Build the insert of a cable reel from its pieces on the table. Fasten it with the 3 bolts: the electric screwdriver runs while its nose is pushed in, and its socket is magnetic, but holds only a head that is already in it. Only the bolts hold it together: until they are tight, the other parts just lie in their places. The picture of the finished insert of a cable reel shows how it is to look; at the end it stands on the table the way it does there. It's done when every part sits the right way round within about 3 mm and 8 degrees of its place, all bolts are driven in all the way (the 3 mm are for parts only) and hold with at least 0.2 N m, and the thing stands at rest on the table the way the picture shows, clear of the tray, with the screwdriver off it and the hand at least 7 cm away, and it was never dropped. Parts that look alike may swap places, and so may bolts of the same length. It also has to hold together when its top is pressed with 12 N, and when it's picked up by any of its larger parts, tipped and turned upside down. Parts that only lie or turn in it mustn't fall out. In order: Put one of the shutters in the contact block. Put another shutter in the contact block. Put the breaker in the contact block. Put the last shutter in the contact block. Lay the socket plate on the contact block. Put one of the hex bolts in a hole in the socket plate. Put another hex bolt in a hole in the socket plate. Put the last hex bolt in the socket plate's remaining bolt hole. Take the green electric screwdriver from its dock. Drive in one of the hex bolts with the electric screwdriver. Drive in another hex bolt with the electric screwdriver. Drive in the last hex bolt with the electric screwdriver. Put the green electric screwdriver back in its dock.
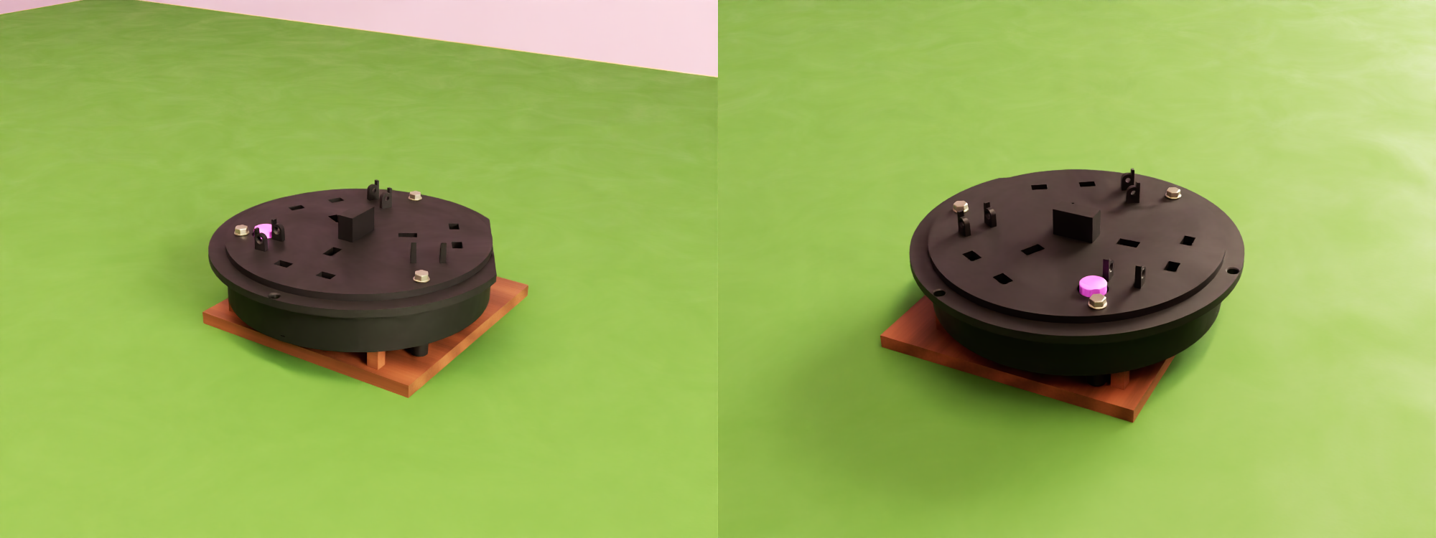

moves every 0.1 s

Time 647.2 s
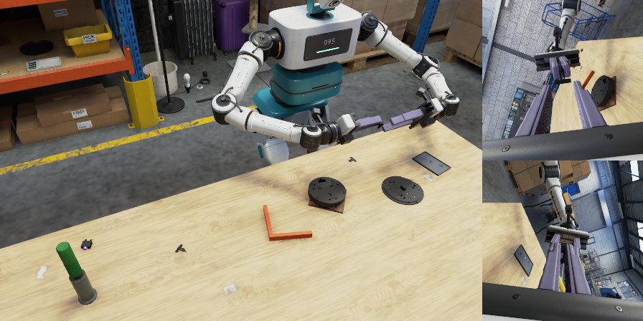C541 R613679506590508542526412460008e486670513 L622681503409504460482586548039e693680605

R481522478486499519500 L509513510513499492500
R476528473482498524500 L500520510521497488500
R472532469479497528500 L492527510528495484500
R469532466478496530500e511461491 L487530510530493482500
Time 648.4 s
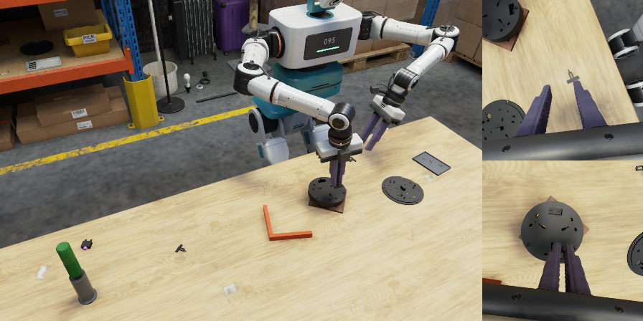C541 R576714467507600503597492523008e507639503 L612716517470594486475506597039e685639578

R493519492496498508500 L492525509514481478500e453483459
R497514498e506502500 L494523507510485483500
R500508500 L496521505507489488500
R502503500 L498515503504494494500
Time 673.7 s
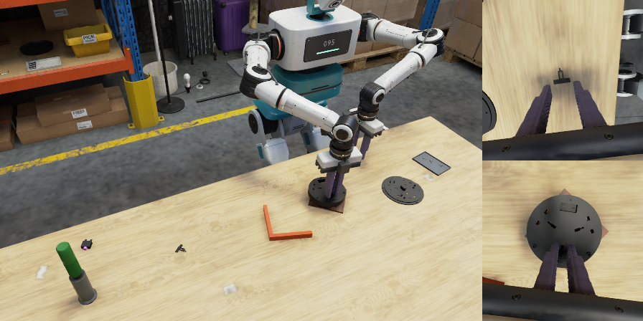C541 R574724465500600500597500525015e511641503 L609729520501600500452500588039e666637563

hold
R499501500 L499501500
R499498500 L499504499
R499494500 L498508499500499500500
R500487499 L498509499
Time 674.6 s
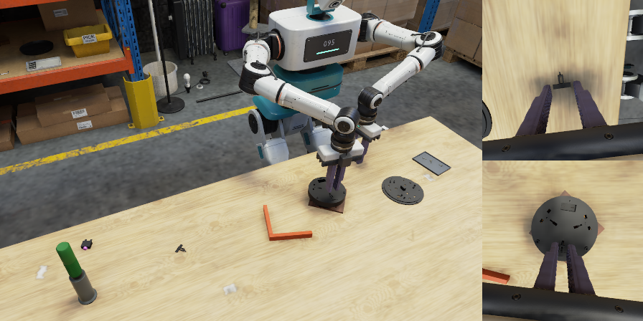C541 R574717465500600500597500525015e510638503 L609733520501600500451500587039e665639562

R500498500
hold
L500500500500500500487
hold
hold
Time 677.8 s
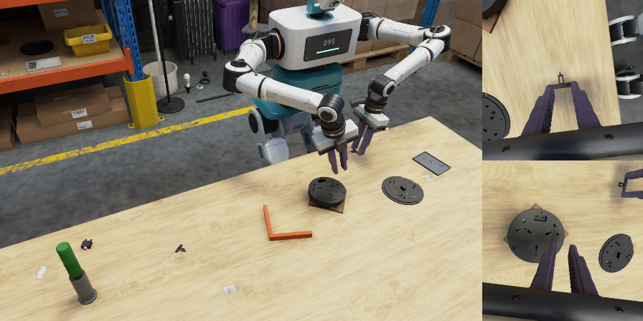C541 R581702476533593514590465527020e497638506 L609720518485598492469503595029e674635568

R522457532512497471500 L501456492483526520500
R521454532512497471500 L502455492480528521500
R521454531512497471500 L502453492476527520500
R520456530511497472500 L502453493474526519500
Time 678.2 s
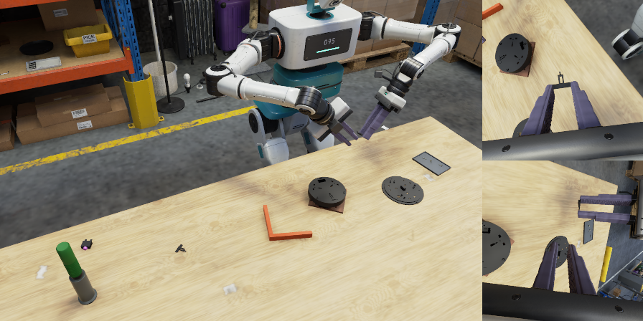C541 R590682489568568529564427521017e483643510 L609700515450583475503531595029e691640586

R520455530511497471500 L503454493473524518500
R520453531511498470500 L503454492471521516500
R519452531511498470500 L504452491468519516500
R518453531511498471500 L504450492466517515500
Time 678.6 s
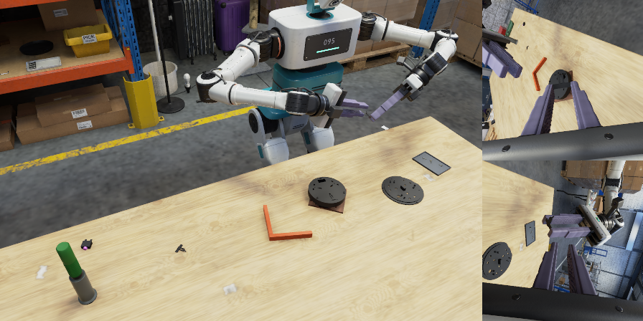C541 R598662503588528539526404510017e476651514 L611678512423553464518572567029e699652600

R519461527510499475500 L505449492464514515500
R519470522507499481500 L504450494463512514500
R517482517504499488500 L504455495464508513500e496532507
R515491511502500494500e507505496 L505460495468505512500
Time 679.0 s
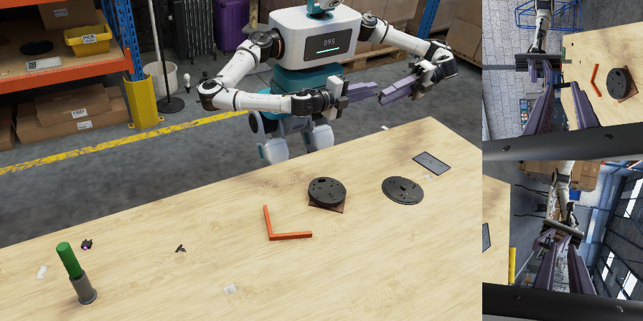C541 R606651511591503541502400502017e477659515 L613658509411515458508598518029e699665606

R511497507502500497500 L504470496477503509500
R508499504 L502481497486502506500
L500491498494501503500
hold
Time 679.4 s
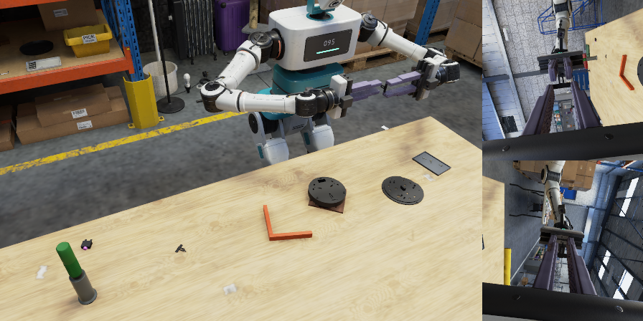C541 R609650513591500541500400501017e479660513 L614650508409500459500600500029e696672605

L500500500
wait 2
R500500500
hold
L500500500499500500500
hold
L500500500500500500500
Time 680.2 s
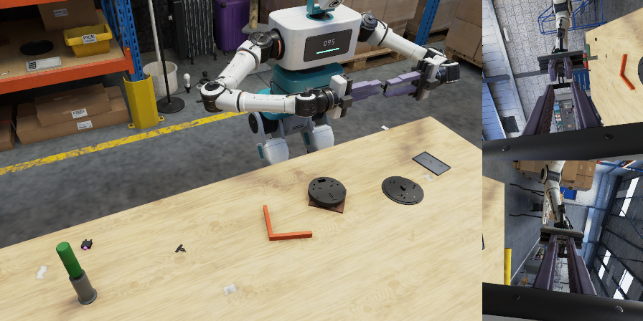C541 R609650513591500541500400500017e479660514 L614650508409500459500600499029e696673605

R503500502
R506500504
R507500505
R507500504
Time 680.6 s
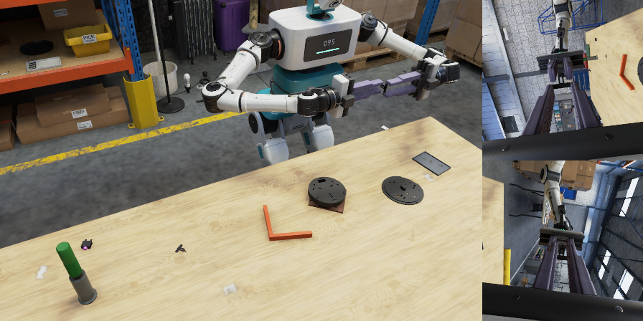C541 R611650514591500541500400500017e480660513 L614650508409500459500600500029e696673605

R505501502
hold
R500500500
R500500500500500501490
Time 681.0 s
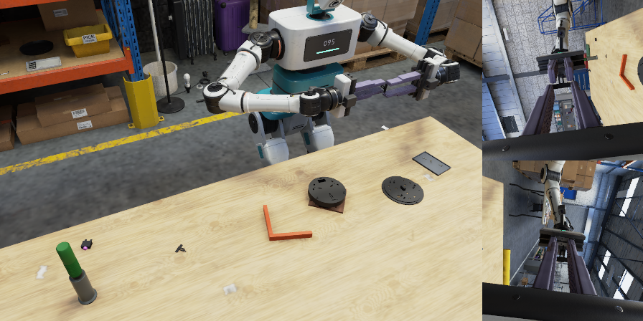C541 R612650515591500541500400500017e481660512 L614650508409500459500600500029e696673605

hold
hold
hold
hold
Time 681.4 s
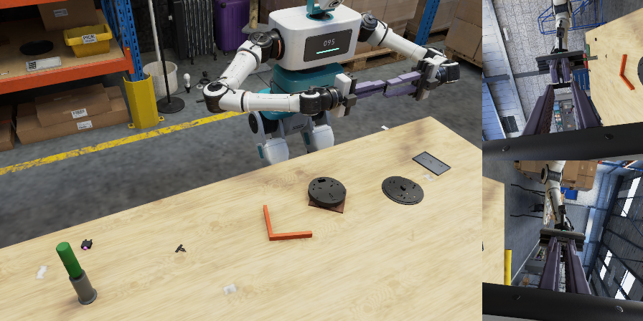C541 R612650515591501541501400501008e481659512 L614650508409500459500600500029e696673605

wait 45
L500500500500500500514
L500500500500500500509
hold
hold
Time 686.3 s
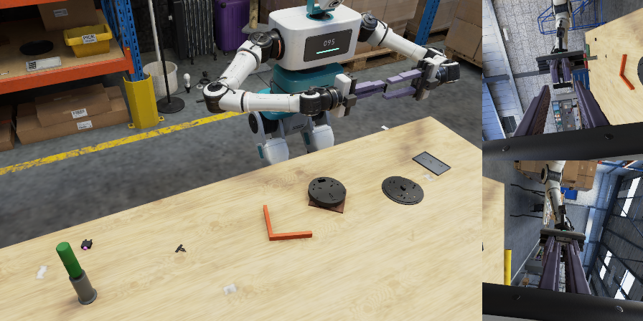C541 R612650515591501541501400500008e481660512 L614650508409500459500600500043e696673605

hold
hold
R499499500 L501500501
R498499500 L506500503
R497502498498500500500 L511500505
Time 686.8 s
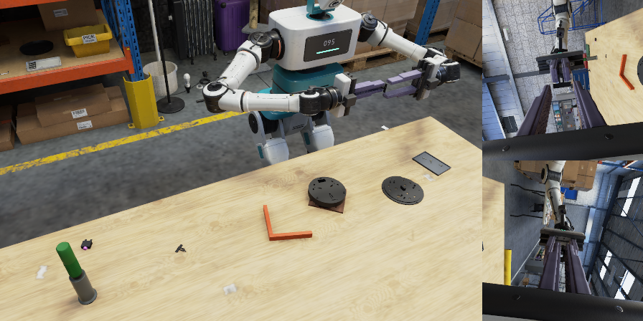C541 R612650515591501541501400501008e481659512 L615650509409500459500600500038e697672606

R494507495493500501500 L516500507
R491514491487499503500 L518500508
R489524488478497506500 L516499506
R487533484470495508500 L510500504
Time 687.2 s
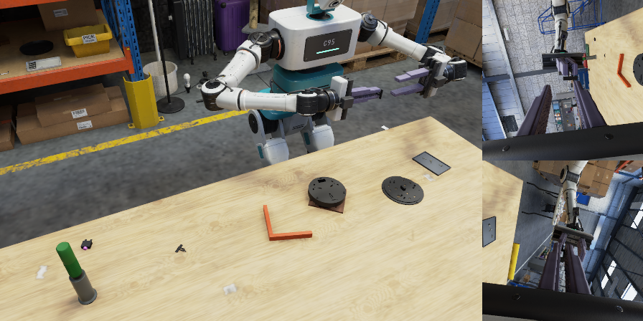C541 R608656511590514541506402521008e479657513 L623650512409500458500600500038e698672610

R484538480464492510500 L504500502
R482541477461489511500
R482541477462486512500
R481541478463484513500e512485494 L500500500
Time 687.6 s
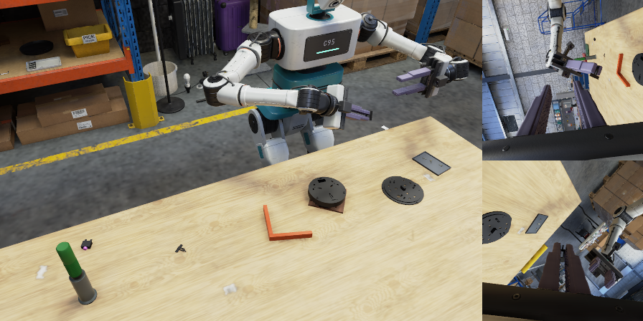C541 R601674502578550537511430571008e482652511 L624650512409500459500600500038e698672611

R481540478465481513500
R481539478468478514500
R481538478471477515500
R480535478473476515500
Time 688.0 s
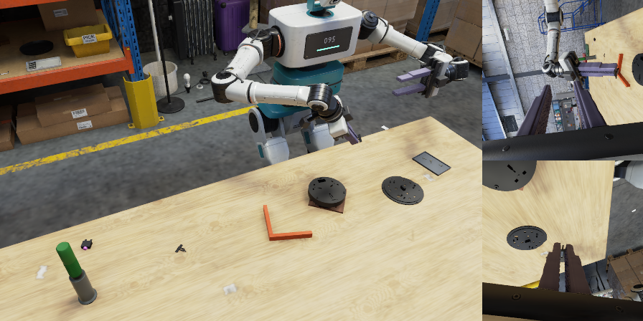C541 R592691492554580526493473596008e489647508 L624650512409500459500600500038e698671611

R479536478474473516500
R478538477476471518500e525491493
R479536477479470520500 Le502503499
R480534479483471520500e528496494
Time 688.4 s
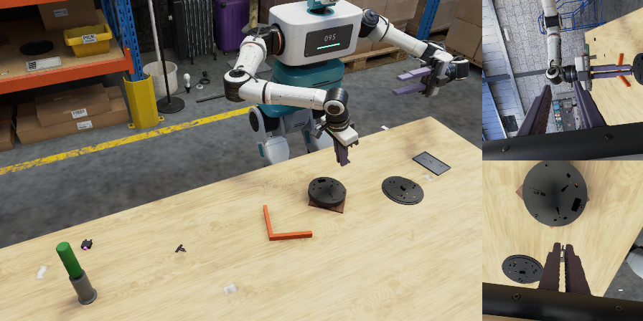C541 R583707482522597510455501589008e499645504 L624650512409500459500600499038e698670611

R483532482488476517500 Le503505498
R488526486491482512500e517500498
R492523492495490507500 Le502503499
R497515495497495503500e505502499
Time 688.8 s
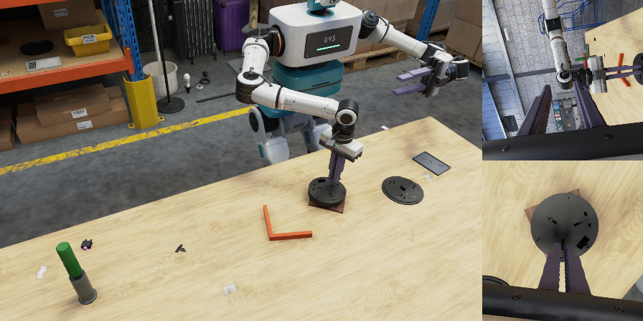C541 R577719476501600500432501573008e507646503 L624650512409500459500600499038e698671611

R499512499
R502503500
R500503501
hold
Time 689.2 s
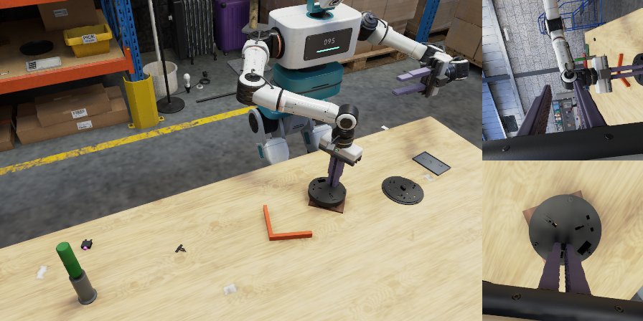C541 R577722475500600499430501572008e507647503 L624650512409500459500600500038e698672611

hold
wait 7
R500501501
R500503501
R500503501
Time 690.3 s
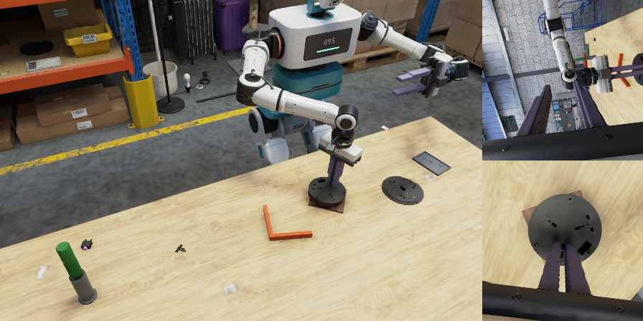C541 R577723476500600499430501572008e507647503 L624650512409500459500600500038e698672611

hold
R500501501500500499500
hold
R500500500
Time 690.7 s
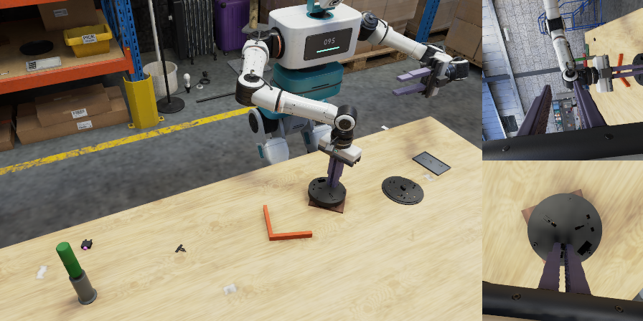C541 R577723476501600499431501572008e507648503 L624650512409500459500600500038e698672611

hold
hold
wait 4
R500500499501500500500
hold
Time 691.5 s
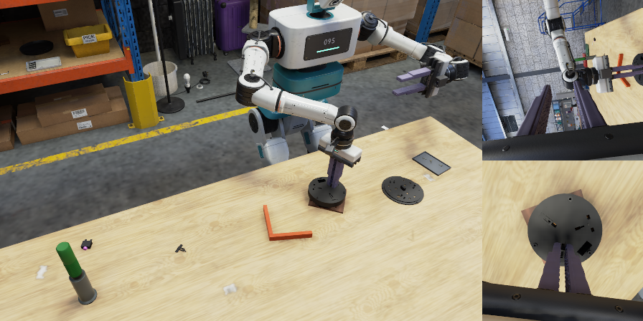C541 R577723476501600500431501572008e507648503 L624650512409500459500600500038e698672611

R501501500
hold
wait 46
R499501500
R499502500
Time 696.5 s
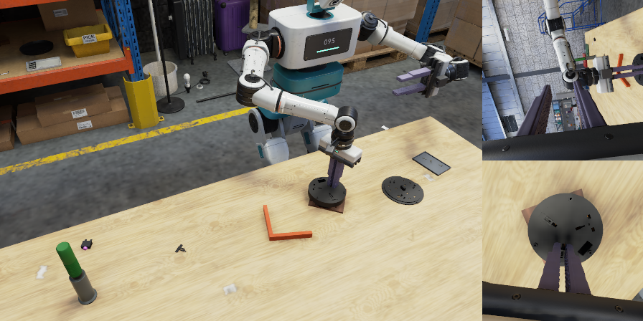C541 R577723476501600500431501572008e507648503 L624650512409500459500600500038e698672611

hold
R500500500500500500507
hold
hold
hold
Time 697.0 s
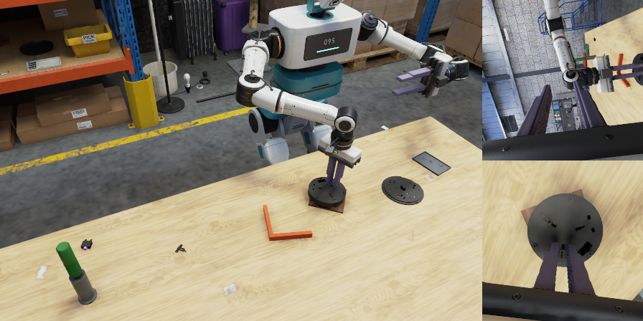C541 R577724476501600500431501572015e507648503 L624650512409500459500600500038e698672611

hold
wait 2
R500496501
R500491501
R500484500
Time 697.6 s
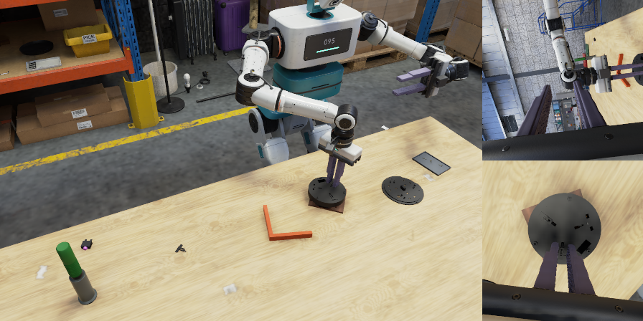C541 R577721476501600500431501572015e507647503 L624650512409500459500600500038e698672611

R500479499
R499476500
R499476500
R500480500
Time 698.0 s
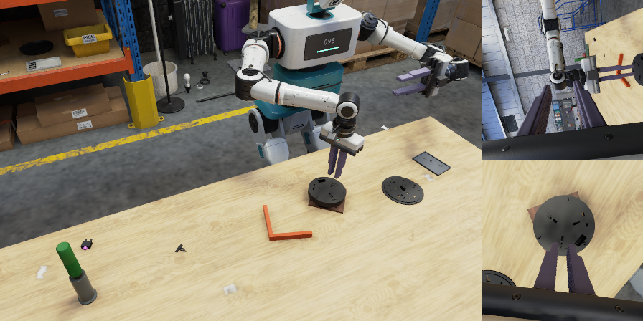C541 R577712476501600500431501572015e506643503 L624650512409500459500600500038e698672611

R501486500
hold
R500499500
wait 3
B500500499
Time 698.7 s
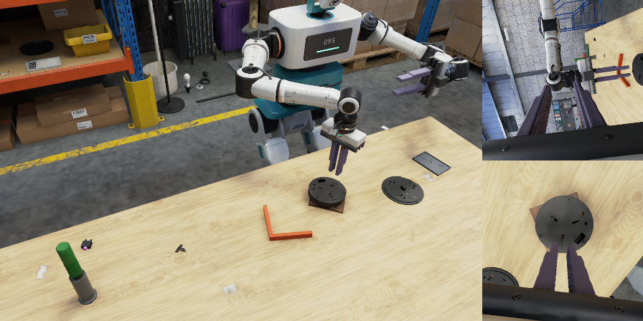C541 R577708476501600500431501572015e506642503 L624650512409500459500600500038e698672611

R498500500 L498500499 B498500493
R492500500500502500500 L494500497500502500500 B495500483
R483499499500504500500 L487500494500504500500 B491500471
R478500499500504500500 L483500492500504500500 B488500460
